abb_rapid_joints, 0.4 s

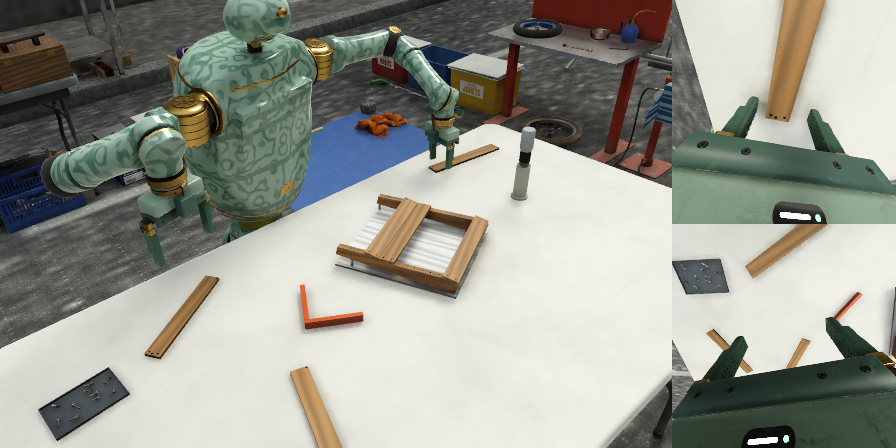R joints 93 93 -58 108 157 -147 76, 363 -506 287, 0 0 -100, -1 100 0, 110. L joints 89 81 -101 108 104 -82 118, 414 444 32, 0 0 -100, 92 -40 0, 70. Torso joints 250. Base. Camera 1123 -991 893, -52 64 -57, 80 59 -6
T_ROB_R: MoveAbsJ [93.5,93.3,-58.3,108.4,157.5,-146.8,75.7], vmax, fine, tool0;
T_ROB_R: g_MoveTo 110.0;
T_ROB_L: MoveAbsJ [89.3,81.4,-100.5,108.1,103.8,-81.7,118.5], vmax, fine, tool0;
T_ROB_L: g_MoveTo 69.5;
Set_torso [250.2];
Set_base [0.0,0.0,0.0];

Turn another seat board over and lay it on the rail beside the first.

T_ROB_R: MoveAbsJ [92.7,92.0,-58.5,108.8,158.0,-140.6,74.8], vmax, fine, tool0;
T_ROB_R: g_MoveTo 70.0;
T_ROB_L: MoveAbsJ [87.6,81.2,-101.1,106.4,103.0,-79.2,116.7], vmax, fine, tool0;
T_ROB_L: g_MoveTo 57.5;
